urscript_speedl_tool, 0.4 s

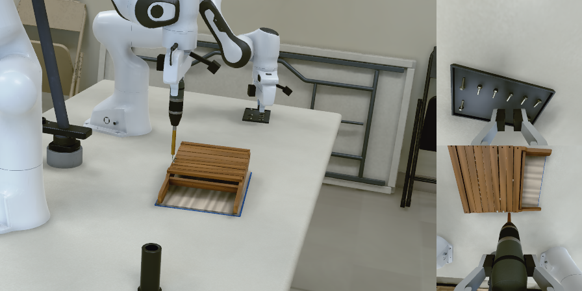R -70 474 1725, 0 100 0, -14 0 -99, 37. L 211 712 2412, 0 100 0, 17 0 -99, 10. Camera 751, 3 34 94, 100 -8 0

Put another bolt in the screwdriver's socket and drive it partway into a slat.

speedl(in_tool([0.000, 0.003, 0.010, 0.00, 0.00, 0.00]), a=5) # right
rq_move(251) # right
speedl(in_tool([0.000, 0.001, 0.000, 0.00, 0.00, 0.00]), a=5) # left
rq_move(222) # left
